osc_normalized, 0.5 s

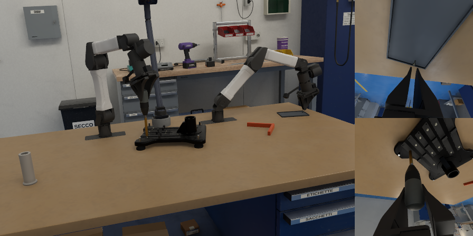R 300 -121 979, 32 24 -92, -60 80 0, 37. L 125 782 790, 2 31 -95, -100 9 0, 11. Camera 1686 -300 1251, -94 22 -26, 24 97 -6

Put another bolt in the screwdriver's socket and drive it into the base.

[0.010, 0.008, -0.005, 0.003, -0.004, 0.000, 0.28, 0.000, 0.000, 0.000, 0.000, 0.000, 0.000, 0.70]
